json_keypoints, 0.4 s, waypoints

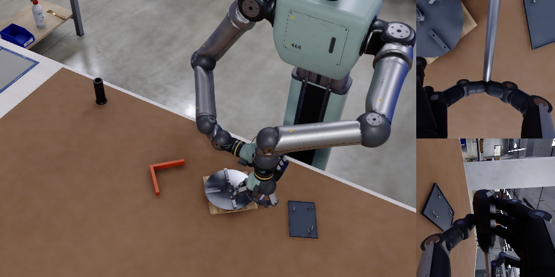R 382 32 136, 6 100 0, -2 0 100, 23, tips 0 -21 145, 23 19 146, 0 19 146, -23 18 147. L 551 34 133, 0 0 -100, 2 100 0, 0, tips 0 8 129, 23 -85 141, 0 -6 131, -23 -84 142. Base. Camera 1499 332 1477, -61 -32 -73, -48 88 2
{"right": {"points": [373.9, -87.7, 135.6, 382.0, 32.0, 114.5, 381.1, 32.0, 157.2], "thumb": [0.0, -21.3, 144.9], "index": [23.0, 19.3, 146.3], "middle": [0.0, 19.1, 146.0], "ring": [-23.0, 18.4, 146.7]}, "left": {"points": [551.0, 33.7, 253.4, 551.6, 43.8, 133.5, 551.1, 23.8, 133.4], "thumb": [0.0, 8.5, 128.9], "index": [23.0, -85.3, 141.4], "middle": [0.0, -5.8, 130.6], "ring": [-23.0, -84.4, 141.8]}, "base": [0.0, 0.0, 0.000]}

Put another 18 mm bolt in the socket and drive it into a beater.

{"right": {"points": [376.2, -88.7, 136.5, 384.8, 31.0, 122.9, 384.2, 31.0, 150.5], "thumb": [0.0, 5.2, 133.7], "index": [23.0, 2.6, 140.3], "middle": [0.0, 5.4, 141.0], "ring": [-23.0, 4.1, 141.5]}, "left": {"points": [551.0, 32.5, 253.6, 551.5, 42.9, 133.7, 550.9, 22.9, 133.6], "thumb": [0.0, 7.5, 127.9], "index": [23.0, -91.6, 137.3], "middle": [0.0, -3.3, 129.1], "ring": [-23.0, -91.9, 137.6]}, "base": [0.1, 0.0, 0.000]}
